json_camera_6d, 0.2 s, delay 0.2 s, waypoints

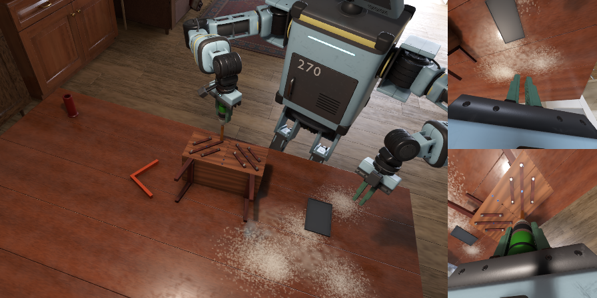R -2 -120 1114, -6 65 76, -68 -58 45, 37. L 418 154 967, -34 80 50, 68 58 -46, 12. Base. Camera 1019, 9 -68 -73
{"right": {"position": [-0.002, -0.120, 1.114], "rotation": [-0.732, 0.490, -0.474, -0.679, -0.581, 0.448], "gripper": 0.037}, "left": {"position": [0.418, 0.154, 0.967], "rotation": [0.656, -0.184, 0.732, 0.676, 0.575, -0.461], "gripper": 0.012}, "base": [0.000, 0.000, 0.000]}

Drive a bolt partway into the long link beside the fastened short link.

{"right": {"position": [0.005, -0.123, 1.118], "rotation": [-0.594, 0.546, -0.591, -0.799, -0.489, 0.351], "gripper": 0.000}, "left": {"position": [0.417, 0.154, 0.967], "rotation": [0.656, -0.184, 0.732, 0.676, 0.575, -0.461], "gripper": 0.012}, "base": [0.000, 0.000, 0.000]}
